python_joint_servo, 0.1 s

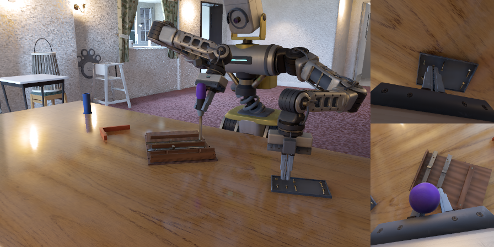R joints 112 7 -103 112 78 -86 116, 406 14 917, 51 -10 -85, -19 -98 0, 29. L joints 59 52 -55 79 71 -95 41, 501 365 787, 1 -2 -100, -36 93 -2, 2. Torso joints 312. Base. Camera 1312 636 1151, -77 -59 -26, -61 79 0
right.servo_j([1.956, 0.130, -1.796, 1.955, 1.365, -1.503, 2.028])
right.gripper.move(0.029)
left.servo_j([1.028, 0.913, -0.958, 1.371, 1.238, -1.656, 0.709])
left.gripper.move(0.002)
torso.move(0.312)
base.move(0.000, 0.000, 0.000)

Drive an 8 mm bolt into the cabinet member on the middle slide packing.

right.servo_j([1.948, 0.131, -1.802, 1.955, 1.361, -1.495, 2.030])
right.gripper.move(0.000)
left.servo_j([1.028, 0.925, -0.925, 1.393, 1.343, -1.670, 0.809])
left.gripper.move(0.000)
